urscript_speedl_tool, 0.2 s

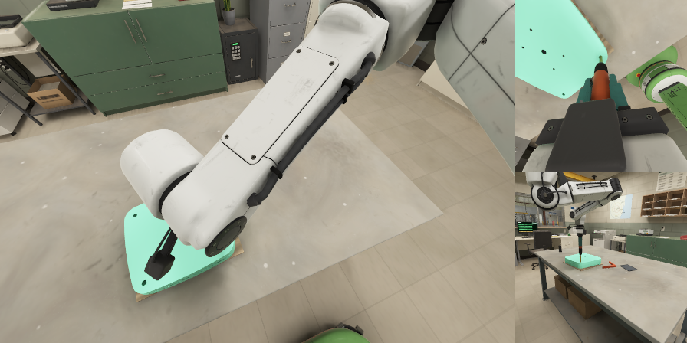R -95 386 107, 1 100 -1, 99 -1 -17, 30. Base. Head -20 56. Camera 1369, 0 83 56, 100 0 0

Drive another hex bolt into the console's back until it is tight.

speedl(in_tool([0.000, 0.000, 0.000, 0.00, 0.00, 0.00]), a=5)
rq_move(252)
set_base([0.000, 0.000, 0.00])
set_head([0.00, 0.00])
